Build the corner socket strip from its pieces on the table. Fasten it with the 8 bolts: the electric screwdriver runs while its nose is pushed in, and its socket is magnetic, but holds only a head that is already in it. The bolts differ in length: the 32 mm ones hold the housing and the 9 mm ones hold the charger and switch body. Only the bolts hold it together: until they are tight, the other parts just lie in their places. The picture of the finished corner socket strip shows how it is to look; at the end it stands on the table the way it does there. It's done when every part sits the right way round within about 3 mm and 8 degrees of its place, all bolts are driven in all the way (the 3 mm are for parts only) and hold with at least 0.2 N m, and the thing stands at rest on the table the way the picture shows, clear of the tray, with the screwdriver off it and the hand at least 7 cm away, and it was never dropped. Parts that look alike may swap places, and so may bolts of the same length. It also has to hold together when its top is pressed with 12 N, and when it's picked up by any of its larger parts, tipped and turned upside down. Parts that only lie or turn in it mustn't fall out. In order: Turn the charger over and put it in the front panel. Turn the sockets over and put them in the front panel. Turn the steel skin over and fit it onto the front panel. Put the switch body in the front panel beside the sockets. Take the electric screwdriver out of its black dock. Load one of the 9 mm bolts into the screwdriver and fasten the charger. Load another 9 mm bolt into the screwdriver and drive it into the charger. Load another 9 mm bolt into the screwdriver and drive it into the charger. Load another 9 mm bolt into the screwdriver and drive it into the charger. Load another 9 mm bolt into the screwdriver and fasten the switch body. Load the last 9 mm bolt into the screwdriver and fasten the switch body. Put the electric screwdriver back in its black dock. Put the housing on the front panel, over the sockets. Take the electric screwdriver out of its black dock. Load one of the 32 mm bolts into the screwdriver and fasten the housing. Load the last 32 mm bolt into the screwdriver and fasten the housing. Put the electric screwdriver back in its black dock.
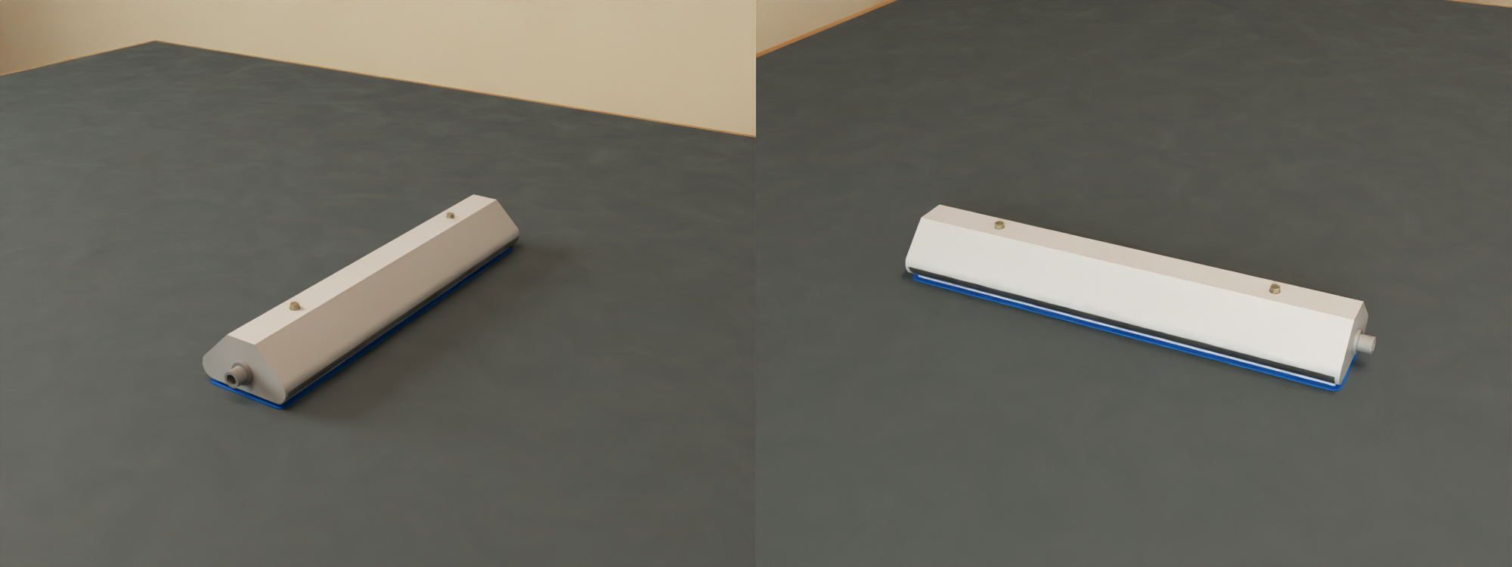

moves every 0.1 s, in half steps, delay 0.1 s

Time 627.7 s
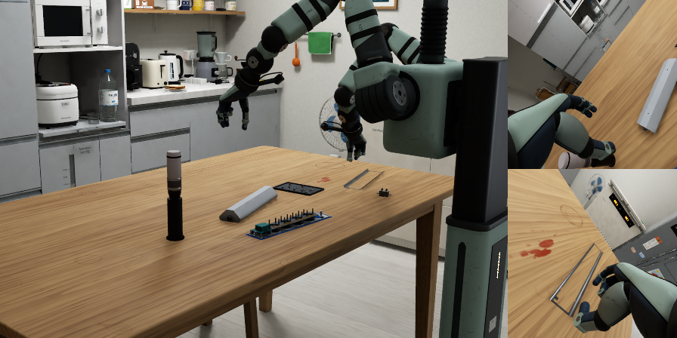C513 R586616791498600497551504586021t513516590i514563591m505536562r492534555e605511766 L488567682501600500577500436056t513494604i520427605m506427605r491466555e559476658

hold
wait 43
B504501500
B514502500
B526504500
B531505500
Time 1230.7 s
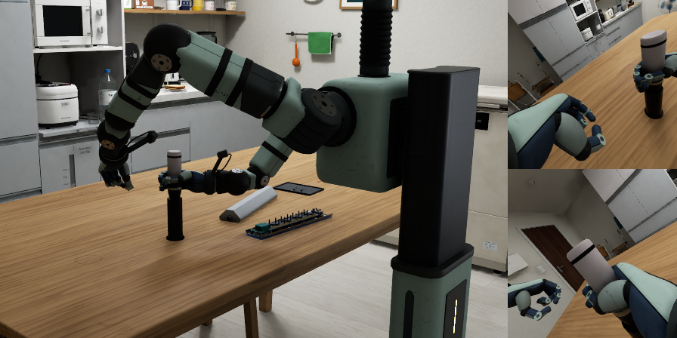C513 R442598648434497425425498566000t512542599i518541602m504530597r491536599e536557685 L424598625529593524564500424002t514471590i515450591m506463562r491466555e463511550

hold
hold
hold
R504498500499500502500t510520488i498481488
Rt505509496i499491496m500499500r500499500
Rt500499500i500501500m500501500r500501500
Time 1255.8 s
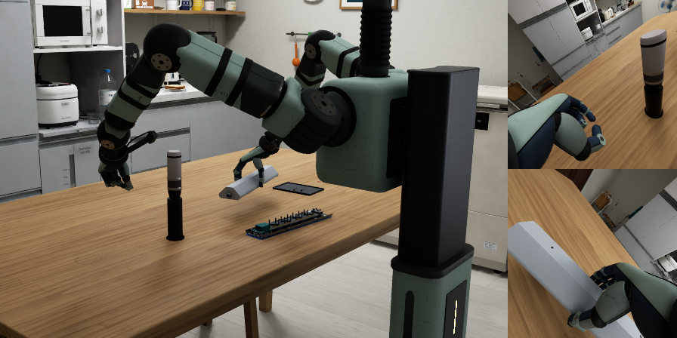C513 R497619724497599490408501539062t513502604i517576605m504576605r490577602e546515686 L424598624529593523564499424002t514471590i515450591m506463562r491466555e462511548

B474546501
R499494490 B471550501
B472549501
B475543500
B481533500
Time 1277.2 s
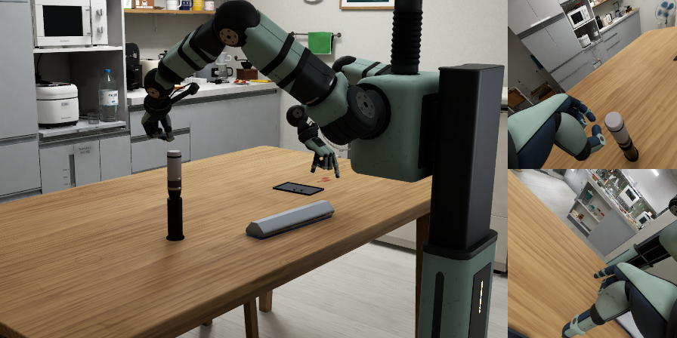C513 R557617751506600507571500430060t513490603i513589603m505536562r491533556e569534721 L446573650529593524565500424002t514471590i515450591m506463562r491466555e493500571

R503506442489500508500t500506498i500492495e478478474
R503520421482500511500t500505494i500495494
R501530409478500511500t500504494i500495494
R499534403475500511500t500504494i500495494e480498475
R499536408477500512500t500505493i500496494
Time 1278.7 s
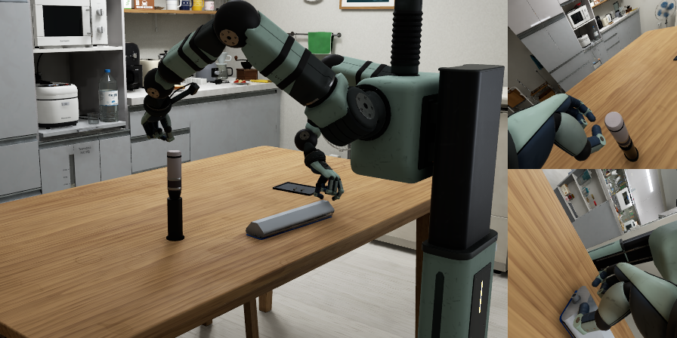C513 R556629712490596475572490431020t513516591i514559592m505536562r491533556e557532708 L446574649529593524565500424002t514471590i515450591m506463562r491466555e493500571

Rt501503500i501495500
Rt501504500i501495500
Rt500505500i500495500
Rt500504500i500495500
Rt500504500i500495500
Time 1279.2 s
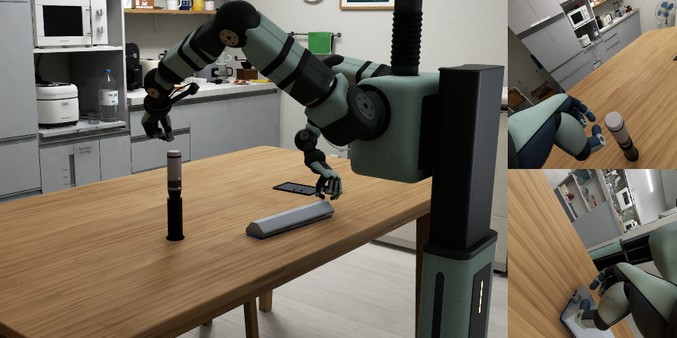C513 R556629712490596475572490431011t514520591i515552592m505536562r491533556e557532708 L446574649529593524565500424002t514471590i515450591m506463562r491466555e493500571

R503500502t500504500
R506504506t500504500
R506508506t500504500
R503512502t500504500
R501512498t500504500
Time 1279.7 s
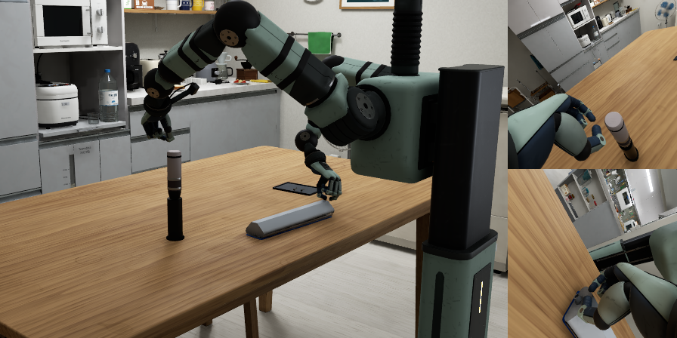C513 R556629713490596475572490431003t514526591i515548592m505536562r491533556e558533709 L446573649529593524565500424002t514471590i515450591m506463562r491466555e493500571

R499510497t500501499i500498499
Rt501506497i501494497m500500499r500501498
R501500498t501510494i502490494m500500497r500500497
Rt500502501i500502501m500501500r500501500
R503500499r500500501
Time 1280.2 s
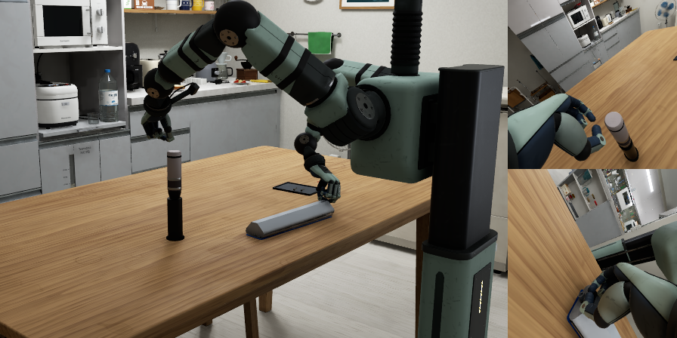C513 R556632713490596475572489431000t515533589i516543589m505536561r491534554e558535709 L446574649529593524565500424002t514471590i515450591m506463562r491466555e493500571

Rt500498502m500500502
hold
R501498498
hold
R500498496
R500500496
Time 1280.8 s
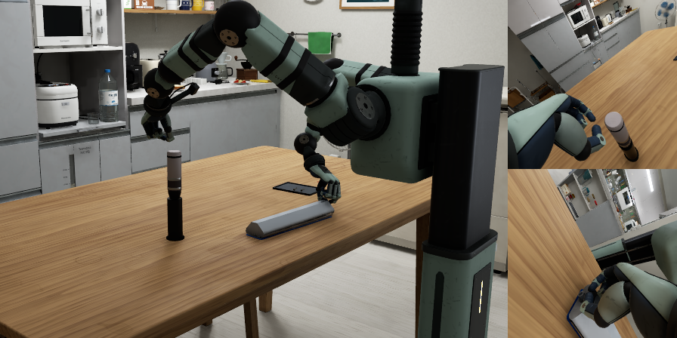C513 R555632713490596475572490431000t515532591i516547592m505536562r491534555e558535709 L446573649529593524565500424002t514471590i515450591m506463562r491466555e493500571

R500500496
R499500497
R499500497
hold
hold
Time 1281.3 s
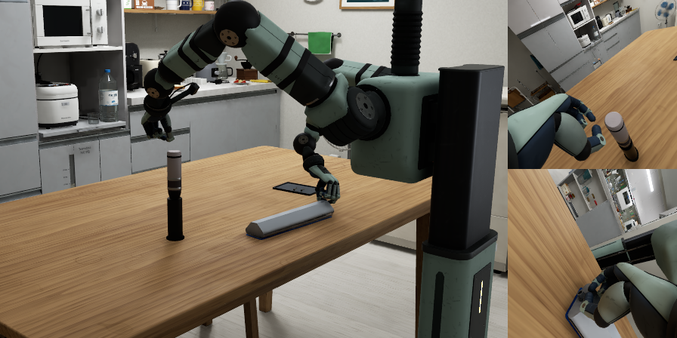C513 R555632712490596475572490431000t515532591i516547592m505536562r491534555e557535709 L446573649529593524565500424002t514471590i515450591m506463562r491466555e493500571

R505498503
R507496504
R507492504
R504488500
R504486500
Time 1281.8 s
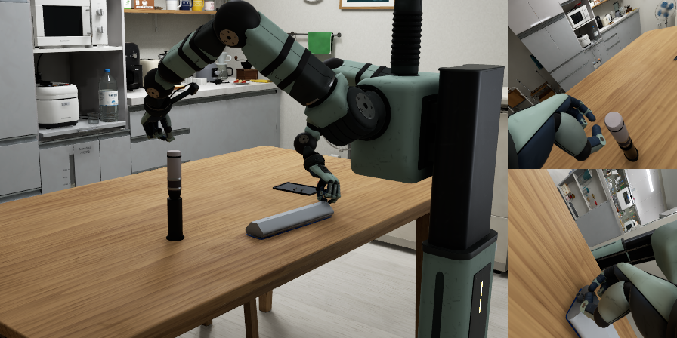C513 R555631713490596475572490431000t515532591i516548592m505536562r491534555e558535709 L446574650529593524565500424002t514471590i515450591m506463562r491466555e493500571

R504486500
R503488499
R503488499
R503488499
R504488500
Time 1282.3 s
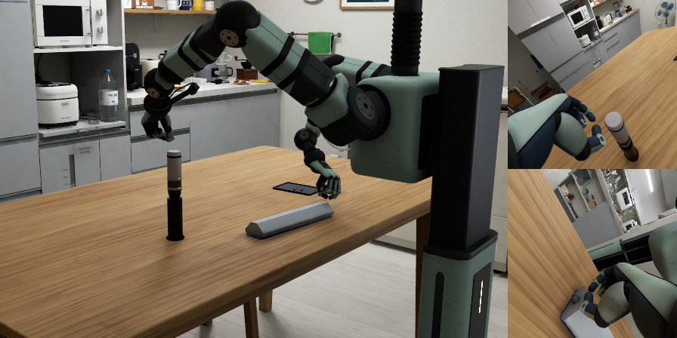C513 R556628713490596475572490431000t515532591i516548592m505536562r491534555e558532708 L446573649529593524565500424002t514471590i515450591m506463562r491466555e493500571

R504488500
R504488500
R503488499
R503490499
hold
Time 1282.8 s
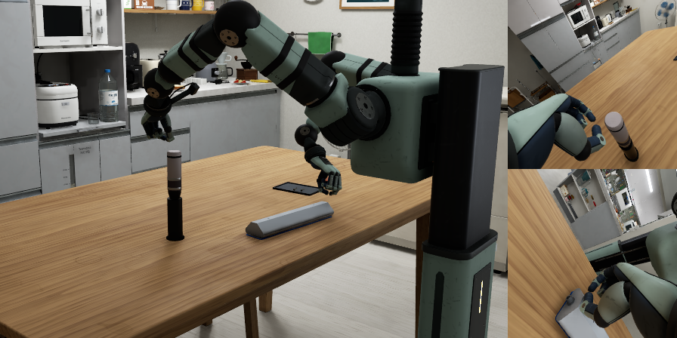C513 R556625713490596475572490431000t515532591i516548592m505536562r491534555e558530708 L446573649529593524565500424002t514471590i515450591m506463562r491466555e493500571

hold
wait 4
R501496498
R494484490503500499500
R481474476506500497500
R461480455513500493500
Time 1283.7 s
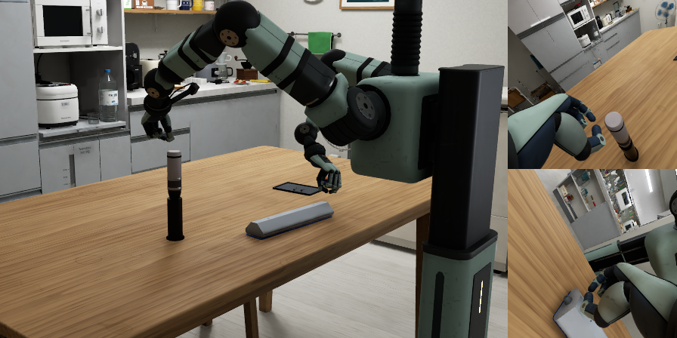C513 R555623712490597476572490431000t515532591i516548592m505536562r491534555e558528707 L446574650529593524565500424002t514471590i515450591m506463562r491466555e493500571

R443490438519500490500e473476441
R432500430525500489500e474480440
R429504426526500487500e481486448
R433506431523500488500e485496462
R442504440522500489500e488502473
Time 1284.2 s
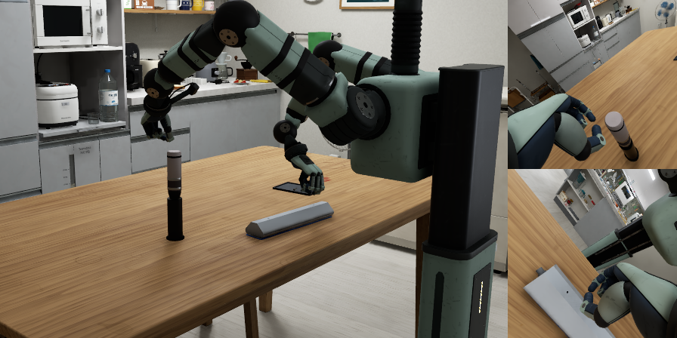C513 R542621699498600491571495430000t515532591i516548592m505536562r491534555e552522692 L446574649529593524565500424002t514471590i515450591m506463562r491466555e493500571

R455504454516500493500
R468502466512500495500e494510490
R484500484
hold
hold
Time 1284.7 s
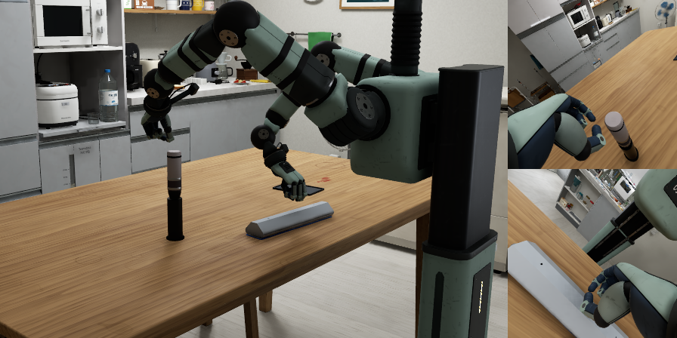C513 R529622687506600507571500430000t515532591i516548592m505536562r491534555e550523687 L446574649529593524565500424002t514471590i515450591m506463562r491466555e493500571

R504500500
hold
hold
hold
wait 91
R503490499
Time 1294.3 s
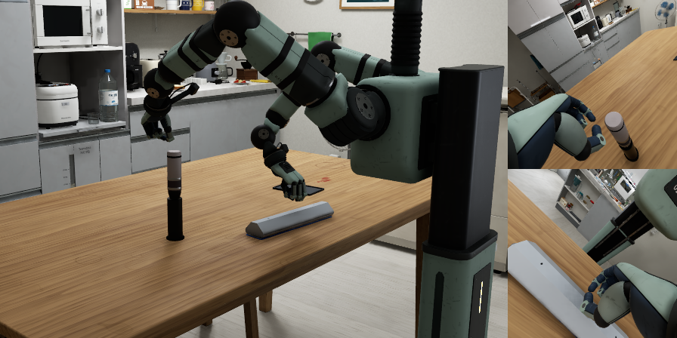C513 R529623687506600507571501430000t515532591i516548592m505536562r491534555e550523687 L446574649529593524565500424002t514471590i515450591m506463562r491466555e493500571

R503476499
R503470499
R504474497
R503484499
R504492500
